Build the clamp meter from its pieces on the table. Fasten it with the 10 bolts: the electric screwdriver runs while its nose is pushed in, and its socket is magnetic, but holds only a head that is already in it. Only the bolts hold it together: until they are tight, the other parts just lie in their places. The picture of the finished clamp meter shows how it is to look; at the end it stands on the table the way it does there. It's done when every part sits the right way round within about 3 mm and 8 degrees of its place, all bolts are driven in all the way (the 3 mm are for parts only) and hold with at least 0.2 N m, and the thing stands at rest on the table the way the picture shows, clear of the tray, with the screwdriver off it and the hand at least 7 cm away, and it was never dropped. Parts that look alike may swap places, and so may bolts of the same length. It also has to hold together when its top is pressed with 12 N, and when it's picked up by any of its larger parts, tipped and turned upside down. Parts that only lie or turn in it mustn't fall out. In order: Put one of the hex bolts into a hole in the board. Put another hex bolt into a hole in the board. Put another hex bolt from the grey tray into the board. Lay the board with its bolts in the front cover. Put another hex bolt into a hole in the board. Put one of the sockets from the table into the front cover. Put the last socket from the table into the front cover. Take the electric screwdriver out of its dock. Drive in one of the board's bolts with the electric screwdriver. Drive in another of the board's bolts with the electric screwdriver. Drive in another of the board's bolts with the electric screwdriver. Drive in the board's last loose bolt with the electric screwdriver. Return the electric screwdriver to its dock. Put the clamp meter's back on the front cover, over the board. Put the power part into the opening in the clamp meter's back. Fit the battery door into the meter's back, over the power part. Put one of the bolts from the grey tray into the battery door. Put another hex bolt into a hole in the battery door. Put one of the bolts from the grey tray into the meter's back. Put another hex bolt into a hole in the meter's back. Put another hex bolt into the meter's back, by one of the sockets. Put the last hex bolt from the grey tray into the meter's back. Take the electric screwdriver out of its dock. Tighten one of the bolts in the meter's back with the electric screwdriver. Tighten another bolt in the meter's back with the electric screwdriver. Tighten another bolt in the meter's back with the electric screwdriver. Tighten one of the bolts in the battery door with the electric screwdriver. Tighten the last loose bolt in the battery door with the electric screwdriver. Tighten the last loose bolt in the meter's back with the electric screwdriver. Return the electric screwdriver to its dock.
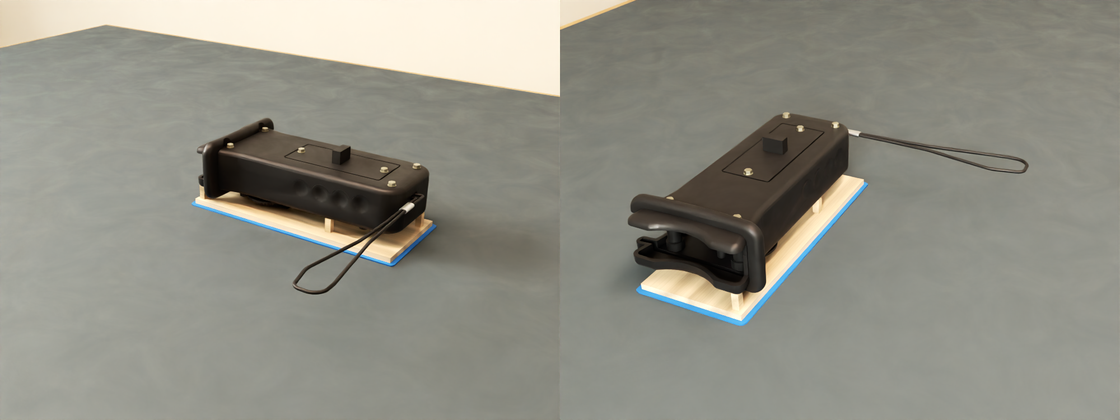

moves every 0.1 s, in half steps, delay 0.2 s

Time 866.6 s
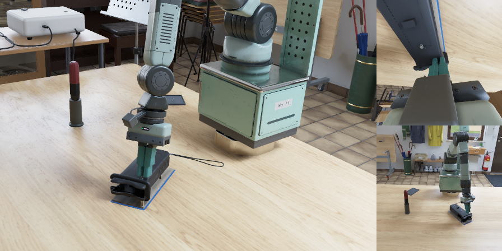C523 R484643499493596474595498468006e501511541

hold
R500504500
hold
R500504500
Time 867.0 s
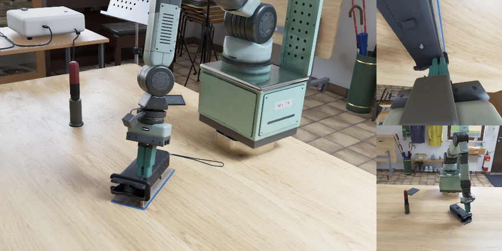C523 R484644499493596474595498468006e500512541

hold
R502502499
R500502500
R500504500
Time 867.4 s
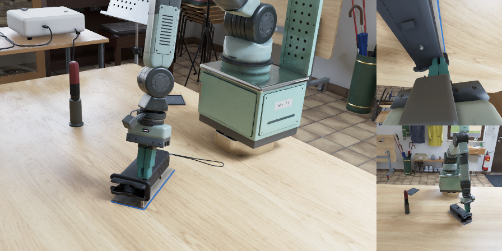C523 R484644499493596474595498468006e500512541

R500504500
R499504498
R502506499
hold
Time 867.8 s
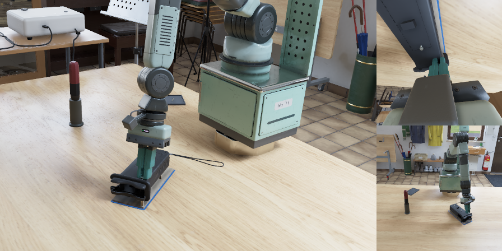C523 R484645499493596474595498468006e500512541

R500504500
hold
R501502497
hold
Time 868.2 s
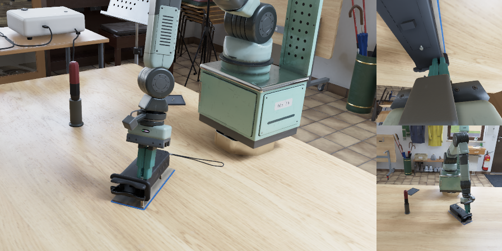C523 R484645499493596474595499468006e500512541

R500504500
hold
hold
hold
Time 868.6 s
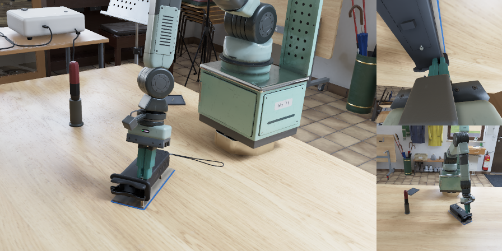C523 R484645499493596474595499468006e500512541

hold
hold
hold
hold
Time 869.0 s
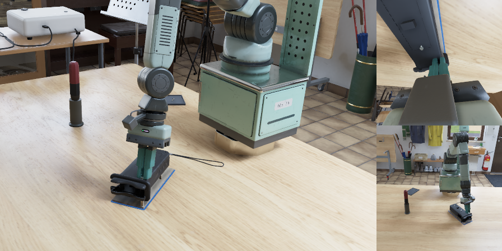C523 R484645499493596474595499468006e500512541

R502502499
R502500499500500500514
R502500499500500500504
hold
